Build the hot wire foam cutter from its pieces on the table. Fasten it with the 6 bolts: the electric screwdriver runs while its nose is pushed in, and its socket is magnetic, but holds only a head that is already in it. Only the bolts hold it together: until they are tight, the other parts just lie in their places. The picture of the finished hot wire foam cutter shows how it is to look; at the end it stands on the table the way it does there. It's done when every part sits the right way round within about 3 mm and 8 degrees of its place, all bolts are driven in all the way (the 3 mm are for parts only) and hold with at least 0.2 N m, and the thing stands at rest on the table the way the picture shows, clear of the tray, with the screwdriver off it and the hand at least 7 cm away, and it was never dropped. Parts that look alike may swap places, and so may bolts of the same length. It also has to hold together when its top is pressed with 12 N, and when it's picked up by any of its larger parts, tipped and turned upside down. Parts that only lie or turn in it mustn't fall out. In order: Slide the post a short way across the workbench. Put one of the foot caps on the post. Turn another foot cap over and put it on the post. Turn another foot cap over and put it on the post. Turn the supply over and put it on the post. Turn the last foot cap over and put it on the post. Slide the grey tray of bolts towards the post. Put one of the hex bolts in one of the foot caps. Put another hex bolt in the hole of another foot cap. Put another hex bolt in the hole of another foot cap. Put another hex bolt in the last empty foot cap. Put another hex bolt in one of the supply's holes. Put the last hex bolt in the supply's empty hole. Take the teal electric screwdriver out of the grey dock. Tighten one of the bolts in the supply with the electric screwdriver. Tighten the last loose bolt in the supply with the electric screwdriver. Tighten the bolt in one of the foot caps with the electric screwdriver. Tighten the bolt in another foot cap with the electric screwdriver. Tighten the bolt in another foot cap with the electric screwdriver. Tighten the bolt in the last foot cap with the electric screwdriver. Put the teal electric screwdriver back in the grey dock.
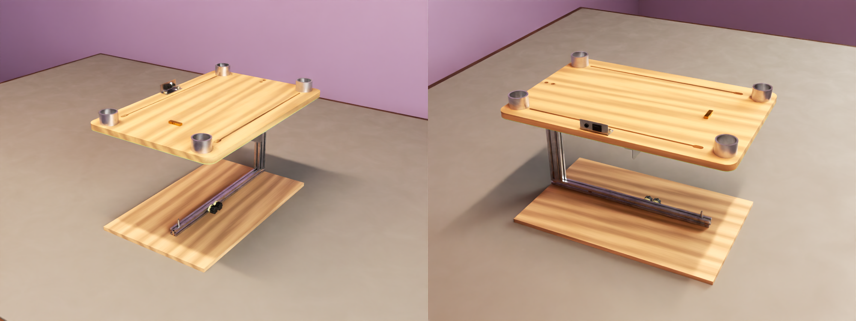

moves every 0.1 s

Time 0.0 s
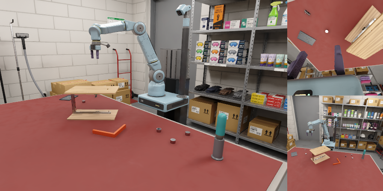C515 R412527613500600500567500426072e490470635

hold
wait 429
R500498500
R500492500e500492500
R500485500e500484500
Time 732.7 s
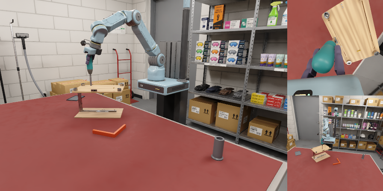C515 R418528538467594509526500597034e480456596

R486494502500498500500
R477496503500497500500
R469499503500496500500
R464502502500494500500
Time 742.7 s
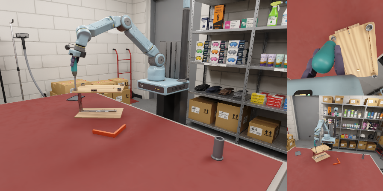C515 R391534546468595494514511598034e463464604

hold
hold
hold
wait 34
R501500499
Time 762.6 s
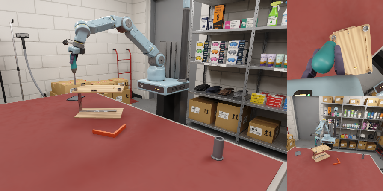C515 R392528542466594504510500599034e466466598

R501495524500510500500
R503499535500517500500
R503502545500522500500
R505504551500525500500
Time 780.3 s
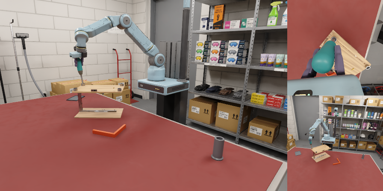C515 R390536580485597519561494579034e463460612

R502498499501500503500
R507499498501501506500
R510499498501501508500
R510498498501500508500
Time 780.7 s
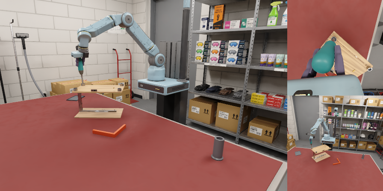C515 R393536580478595521562497579034e467457611

R507498498501500506500
hold
hold
hold
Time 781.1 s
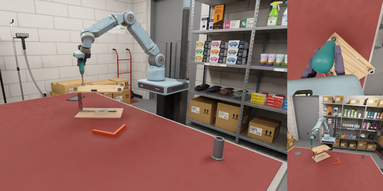C515 R394536579473594522562499579034e470455610

R501498500
hold
hold
hold
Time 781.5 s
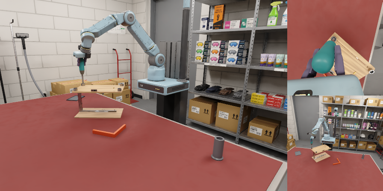C515 R395536579473594522562499579034e470455610

hold
hold
hold
hold
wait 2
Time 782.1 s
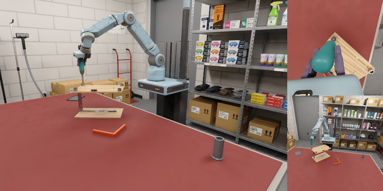C515 R395536579473594522562499579034e470455610

hold
hold
hold
hold
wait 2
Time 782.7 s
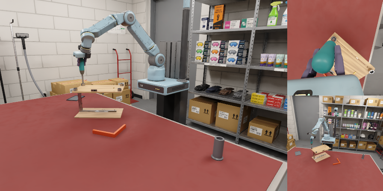C515 R395536579473594522562499579034e470455610

hold
hold
hold
hold
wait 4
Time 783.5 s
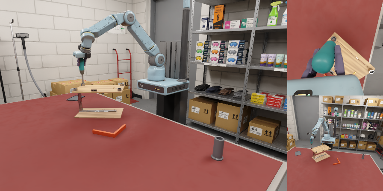C515 R395536579473594522562499579034e470455610

hold
hold
hold
hold
hold
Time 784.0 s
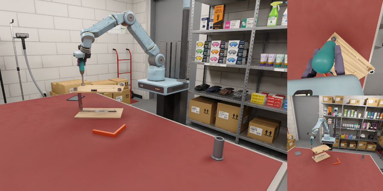C515 R395536579473594522562499579034e470455610

hold
hold
hold
hold
hold
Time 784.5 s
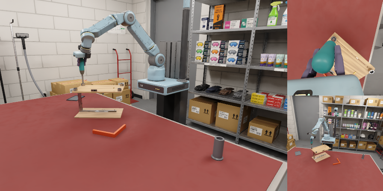C515 R395536579473594522562499579034e470455610

hold
R500500500
R500503500
R501505500
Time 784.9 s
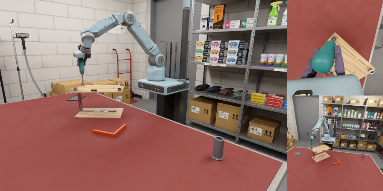C515 R395536579473594522562500579034e470455610

R500507500
hold
hold
R500505500
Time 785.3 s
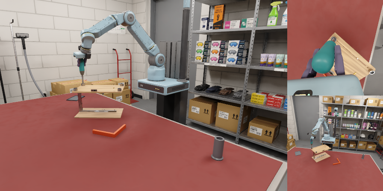C515 R395537579473594522562500579034e470455610

hold
R500505499
hold
R500505500
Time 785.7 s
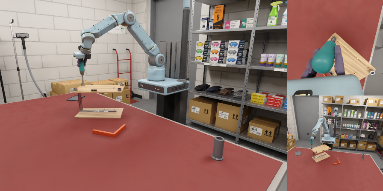C515 R395537579473594522562499579034e470455610

R500505500
R500505500
hold
R500506500
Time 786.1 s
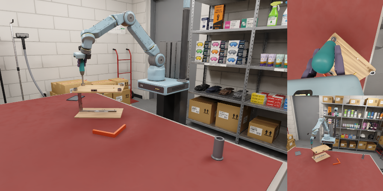C515 R395537579473594522562500579034e470455610

hold
hold
hold
hold
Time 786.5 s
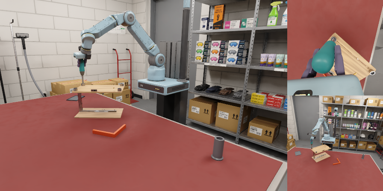C515 R395538579473594522562500579034e470455610

hold
R500506499
hold
hold
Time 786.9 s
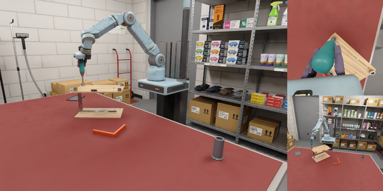C515 R395538579472594522562500579034e470455610

hold
hold
hold
R500506500
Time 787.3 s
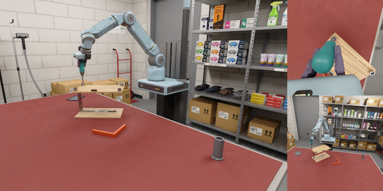C515 R395538579472594522561500579034e470455610

hold
hold
hold
hold
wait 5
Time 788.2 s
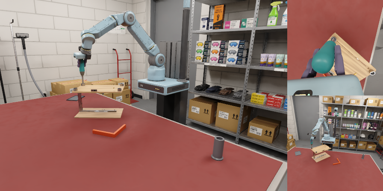C515 R395538579472594522562500579034e470455610

hold
hold
hold
hold
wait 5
